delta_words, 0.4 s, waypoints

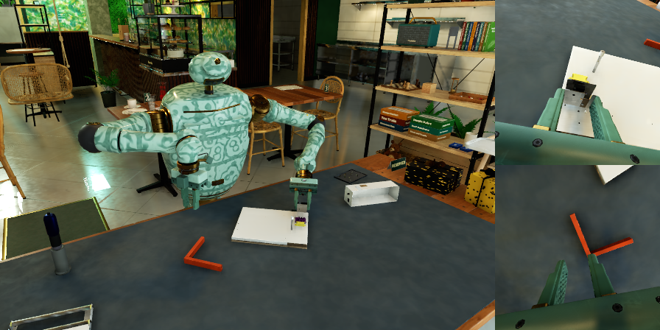R -187 564 1008, 0 100 0, 88 0 -47, 30. L 213 684 1204, -15 49 -86, -99 0 17, 37. Base. Camera 1505, 0 39 92, 100 0 0

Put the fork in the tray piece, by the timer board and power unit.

R right 1 near 1 tipaway 0 L down 4 close 37 B500500500
